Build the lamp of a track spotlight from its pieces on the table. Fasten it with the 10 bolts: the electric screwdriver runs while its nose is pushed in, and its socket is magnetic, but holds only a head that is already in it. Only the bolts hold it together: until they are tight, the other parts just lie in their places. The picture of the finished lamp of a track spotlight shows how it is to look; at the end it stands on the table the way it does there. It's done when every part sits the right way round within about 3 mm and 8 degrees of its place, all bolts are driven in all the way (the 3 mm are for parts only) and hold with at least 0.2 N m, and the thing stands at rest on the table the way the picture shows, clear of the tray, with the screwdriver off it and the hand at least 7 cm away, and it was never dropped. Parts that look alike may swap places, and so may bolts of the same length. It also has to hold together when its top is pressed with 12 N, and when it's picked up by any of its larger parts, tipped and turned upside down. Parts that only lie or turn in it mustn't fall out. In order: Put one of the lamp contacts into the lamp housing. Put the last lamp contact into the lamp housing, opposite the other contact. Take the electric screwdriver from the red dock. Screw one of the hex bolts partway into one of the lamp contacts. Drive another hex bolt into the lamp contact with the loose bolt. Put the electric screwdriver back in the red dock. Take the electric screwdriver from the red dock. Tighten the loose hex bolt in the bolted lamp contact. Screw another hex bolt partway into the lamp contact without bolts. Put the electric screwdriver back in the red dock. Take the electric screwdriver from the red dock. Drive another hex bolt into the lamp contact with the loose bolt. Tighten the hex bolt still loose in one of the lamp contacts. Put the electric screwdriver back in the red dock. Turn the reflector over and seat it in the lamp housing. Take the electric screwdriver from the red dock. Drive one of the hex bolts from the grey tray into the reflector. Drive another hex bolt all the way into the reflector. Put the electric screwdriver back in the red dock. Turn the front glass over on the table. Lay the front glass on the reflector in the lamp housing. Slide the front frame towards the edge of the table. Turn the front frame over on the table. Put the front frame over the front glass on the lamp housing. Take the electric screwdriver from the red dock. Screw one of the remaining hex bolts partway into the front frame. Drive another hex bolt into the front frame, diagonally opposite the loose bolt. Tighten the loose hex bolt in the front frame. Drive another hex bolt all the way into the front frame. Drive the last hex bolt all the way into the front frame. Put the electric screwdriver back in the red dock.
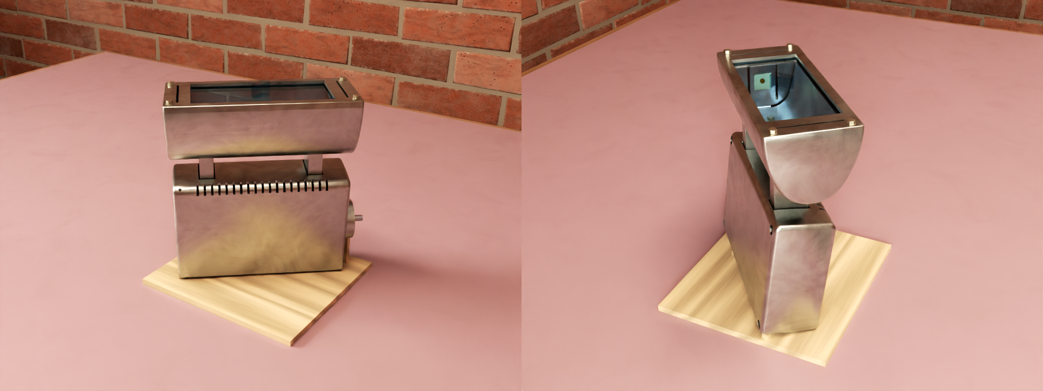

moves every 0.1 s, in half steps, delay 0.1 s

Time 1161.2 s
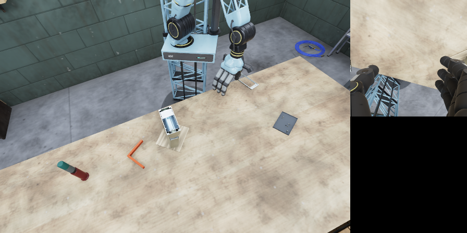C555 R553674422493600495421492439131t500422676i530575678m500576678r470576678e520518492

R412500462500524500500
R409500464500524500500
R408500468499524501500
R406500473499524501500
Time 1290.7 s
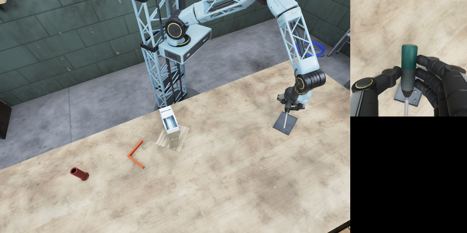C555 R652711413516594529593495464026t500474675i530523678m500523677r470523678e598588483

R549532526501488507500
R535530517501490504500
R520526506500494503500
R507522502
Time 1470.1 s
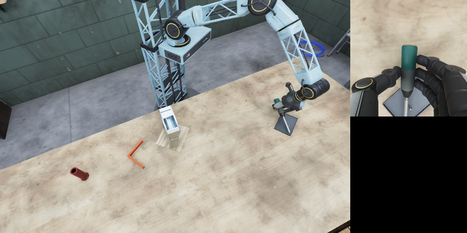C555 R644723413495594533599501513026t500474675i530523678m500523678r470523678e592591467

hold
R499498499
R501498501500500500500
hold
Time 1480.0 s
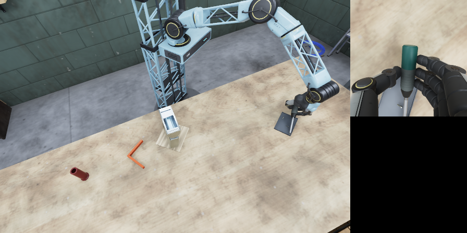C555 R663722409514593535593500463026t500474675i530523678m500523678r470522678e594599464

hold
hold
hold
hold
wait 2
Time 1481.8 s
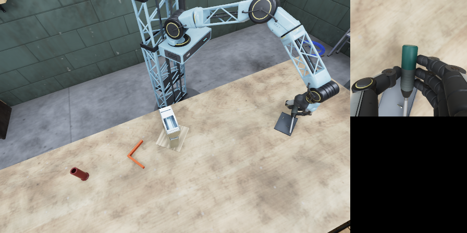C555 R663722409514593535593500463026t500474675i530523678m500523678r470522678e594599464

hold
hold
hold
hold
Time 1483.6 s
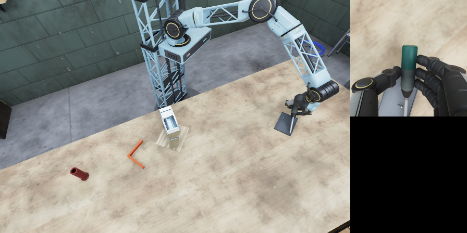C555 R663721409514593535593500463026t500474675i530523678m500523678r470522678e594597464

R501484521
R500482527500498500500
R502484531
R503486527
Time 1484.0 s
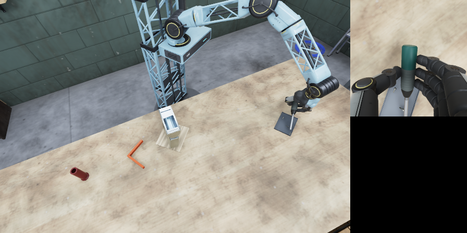C555 R663718415514593535593500464026t500474675i530523678m500523678r470522678e594593468

R504490519
R502492511
hold
hold
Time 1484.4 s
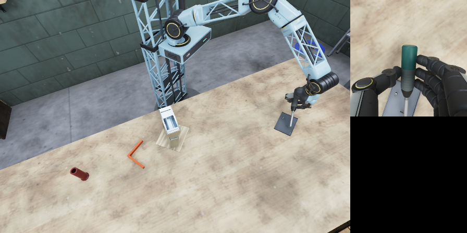C555 R664717418513593535593500464026t500474675i530523678m500523678r470522678e594591470

hold
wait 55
R499500499
R496502496497498500500
R492504494497494500500
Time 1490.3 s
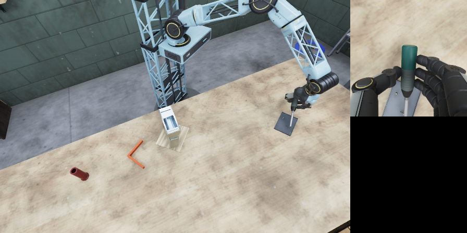C555 R664717417513593535594500465026t500474675i530523678m500523678r470522678e594591470

R486508491499490501500
R482514484499488501500
R481516482496488501500
R484514485496490501500e504512499
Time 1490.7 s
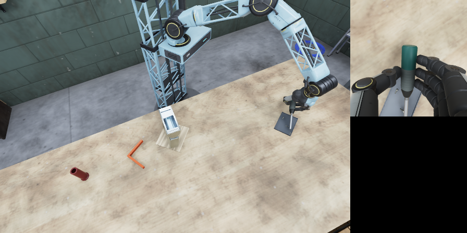C555 R660720415510594534596500472026t500474675i530523678m500523678r470522678e594593468

R489512488497492500500
R493512490
R496506493
R499500496
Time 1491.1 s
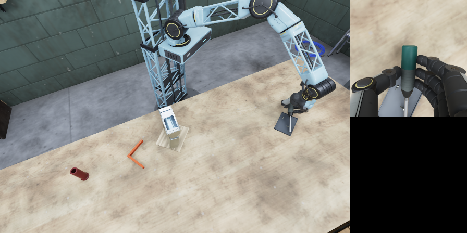C555 R658723412509594533597500476026t500474675i530523678m500523678r470522678e594595467

hold
R499500499
hold
hold
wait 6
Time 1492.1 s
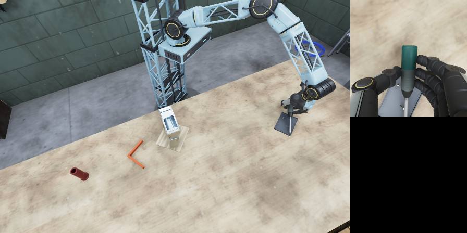C555 R659723412509594533597500476026t500474675i530523678m500523678r470522678e594595467

hold
hold
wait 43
R506496495503506500500
R516492488507514499500
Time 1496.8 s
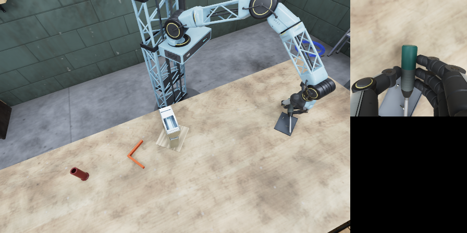C555 R659723412509594533597500475026t500474675i530523678m500523678r470522678e594596466

R515492486507514499500
R507494490
R503496494501504499500
R509498492501508499500
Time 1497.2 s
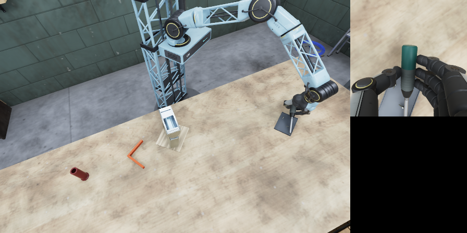C555 R661722410512593536595500468026t500474675i530523678m500523678r470522678e593598464

R510500490501508499500
R506502492500506500500
hold
hold
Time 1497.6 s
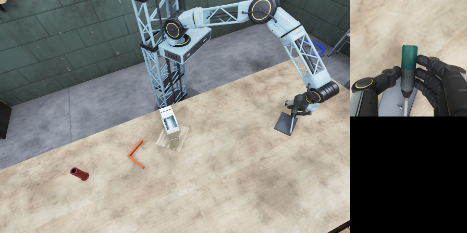C555 R663722409513593535593500463026t500474675i530523678m500523678r470522678e593599463

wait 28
Ri500486495
hold
hold
hold
hold
hold
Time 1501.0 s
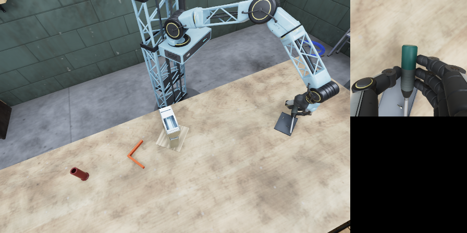C555 R663722409514593535593500463026t500474675i530523678m500523678r470522678e593599463

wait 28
R496502493501500499500
hold
R495502491501500499500
R495502491
hold
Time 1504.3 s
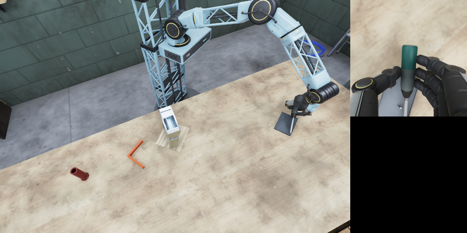C555 R663722409514592536593500463026t500474675i530523678m500523678r470522678e593599462

R496504493
R496506493499500501500
R496506493
R496506496497500500500
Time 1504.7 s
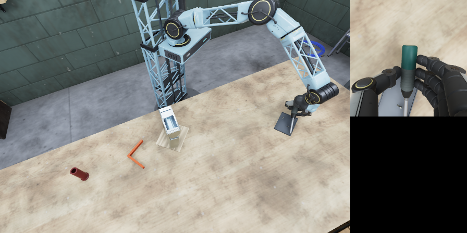C555 R663723408514593535593500463026t500474675i530523678m500523678r470522678e593600463

R496506496497500500500
R496504496497500500500
R495506494497500503500
R495506494496500501500
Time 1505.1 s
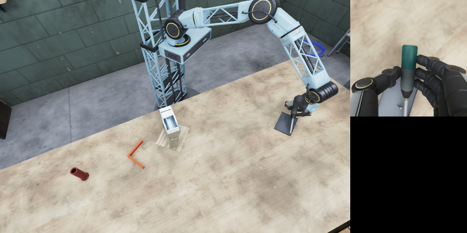C555 R663724408513593533593500463026t500474675i530523678m500523678r470522678e594599464

R497506494496500501500
R497506494
R495506494497500500500
R495506494496500501500
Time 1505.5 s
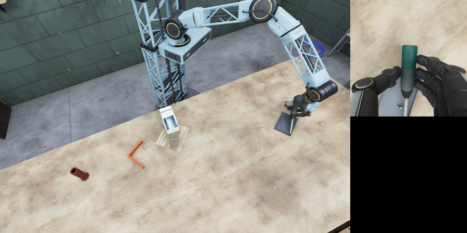C555 R663725409512594531593500463026t500474675i530523678m500523678r470522678e595599466

R497502497
R499500499
R499496501
R500492503
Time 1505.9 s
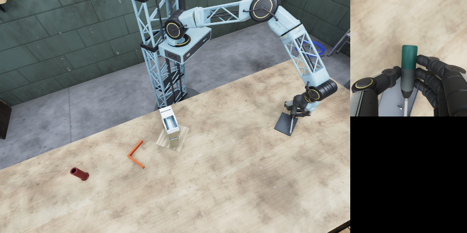C555 R663725409512595529593500463026t500474675i530523678m500523678r470522678e595598467

R500492503
R501490507
R501488510e504494513
R501488510
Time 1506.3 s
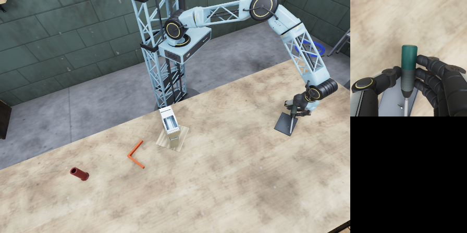C555 R663724410512595529593500463026t500474675i530523678m500523678r470523678e595597468

R501490507
R500488506501498499500
R498490507
R500490506503500500500
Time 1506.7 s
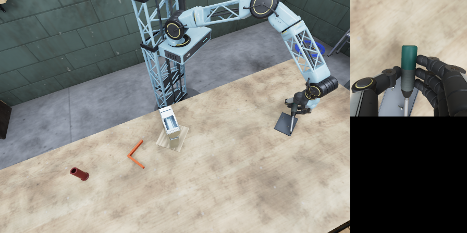C555 R664722412512595530593500464026t500474675i530523678m500523678r470523678e595595469

R501490507
R498490507503500500500
R498490507
R497490506503500497500
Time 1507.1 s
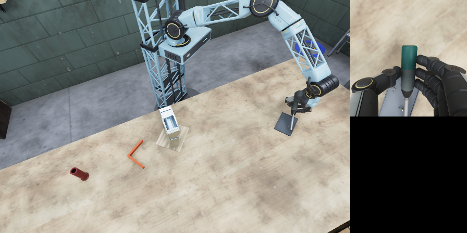C555 R664720413512594532593500464026t500474675i530523678m500523678r470523678e595595470

R500490508
R500490508
R502490511503500500500
R501492510
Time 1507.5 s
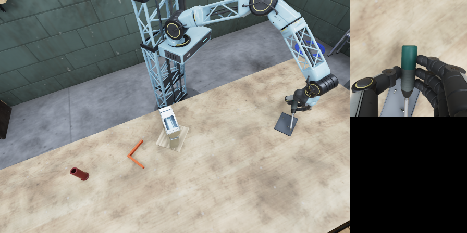C555 R664718415513593533593500464026t500474675i530523678m500523678r470523678e594592470

R501492507
R501494507
R501496507
hold
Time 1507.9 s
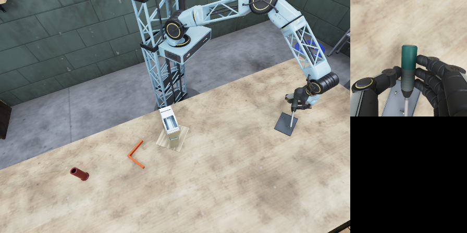C555 R664717417513593534593500464026t500474675i530523678m500523678r470523678e594591471

hold
hold
hold
hold
hold
hold
hold
hold
hold
hold
hold
hold
hold
hold
hold
hold
hold
hold
hold
hold
hold
hold
hold
hold
hold
Ri500487496
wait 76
R499496499
R493492496501502499500r500487496
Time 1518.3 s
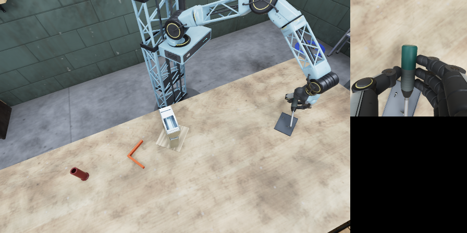C555 R664717417513593534593500464026t500474675i530523678m500523678r470523678e594591471

R485486490503504497500
R475478482504506499500
R466468475506508500500m500489496r500487495
R456460467507510499500
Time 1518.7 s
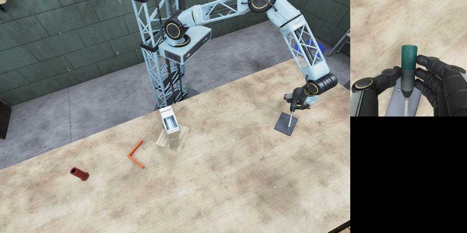C555 R659713414516592536591500460026t500474675i530523678m500523678r470523678e591588468

R445454458509514497500e468468475
R435446454510516496500
R428444452513516496500
R427442451513516496500
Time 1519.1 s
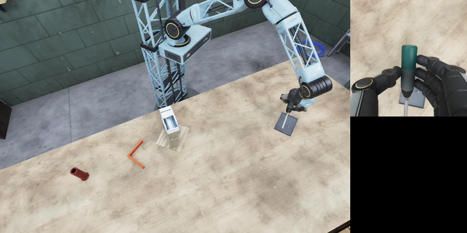C555 R646702405523588541586501450026t500474675i530523678m500523678r470523678e582579461

R425444452513518496500
R422446455513518496500e453466470
R420446455512518495500
R418448456513518493500
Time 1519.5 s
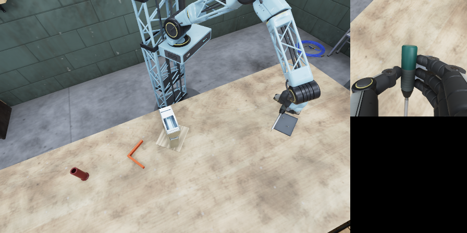C555 R630691395532583545579503438026t500474675i530523678m500523678r470523678e571571454

R417446457512518492500
R415450459512518492500e447472475
R416450463512518492500
R413452466512518492500
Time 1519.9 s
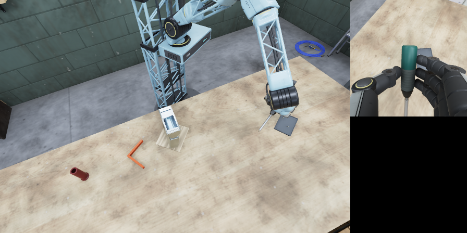C555 R612680386544577546569504428026t500474675i530523678m500523678r470523678e558564449

R411450469512518492500
R408450471510518490500
R409452473510520490500e445474485
R408454474509520489500
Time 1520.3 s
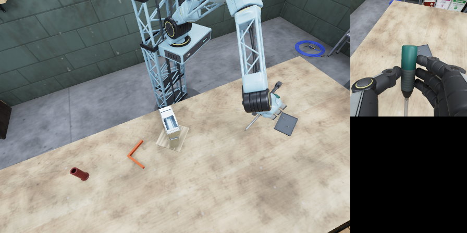C555 R592669380556570545558505419026t500474675i530523678m500523678r470523678e545557445

R409456478509518489500
R406456481510520488500
R404458482509520486500
R403460484506520486500e445482494
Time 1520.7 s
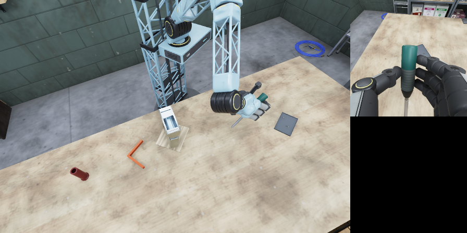C555 R572659375569561539546505411026t500474675i530523678m500523678r470523678e532552443

R403462487506520486500
R403462492506522486500
R401462494506522486500
R401466499505522485500
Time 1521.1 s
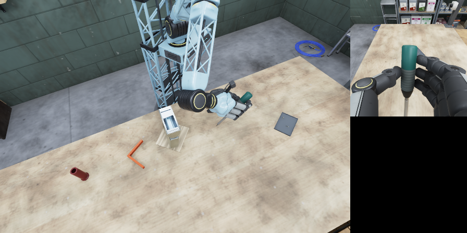C555 R551651373580552529531505405026t500474675i530523678m500523678r470523678e519547443

R402468501505522485500
R398470505503522483500e448488500
R396472506503522483500
R401474511502524485500
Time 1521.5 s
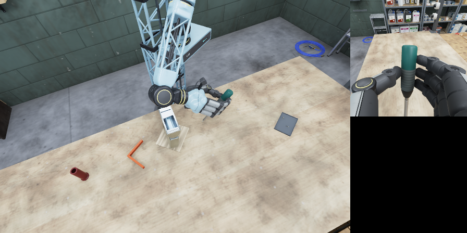C555 R530645373590540515515505401026t500474675i530523678m500523678r470523678e507544443

R400474516501524483500
R402474521499524482500
R402476523499526482500e449490507
R401480526498526483500
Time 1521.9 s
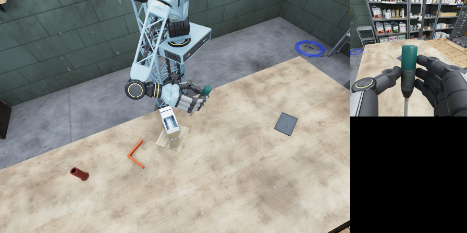C555 R508639377596528497496504400026t500474675i530523678m500523677r470523678e495541446

R403482531496526484500
R404486535496526484500
R405488539495526483500
R408490539494528481500e449504504
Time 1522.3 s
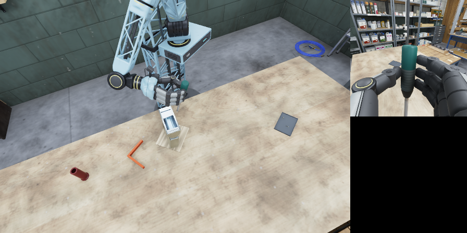C555 R487636384596516476476502403026t500474675i530523678m500523677r470523678e483539448

R409494544492528483500
R413500548493528484500
R419506548492526486500
R432514541492522488500
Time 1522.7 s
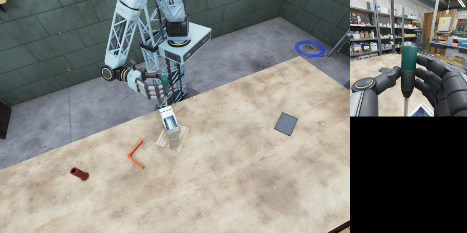C555 R468635393589503455455500411026t500474675i530523678m500523677r470522678e471541449

R445520532495518491500
R459524527496514493500e451518491
R471526522497510494500e446514501
R483524514499506496500e455512504
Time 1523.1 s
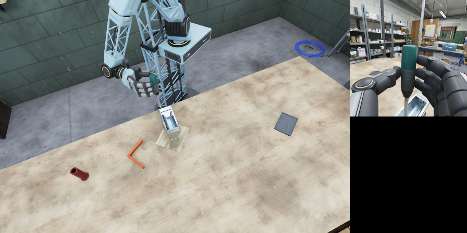C555 R458640399584496445445500416026t500474675i530523678m500523677r470522678e460544447

R491520505e470510503
R499516501e479506503
R500510500r500487496e483502508
R500504500
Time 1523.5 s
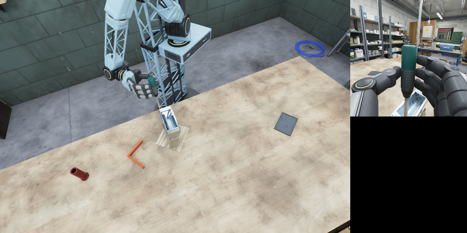C555 R457644399583495444444500417026t500474675i530523678m500523677r470522678e454546448

hold
hold
hold
hold
hold
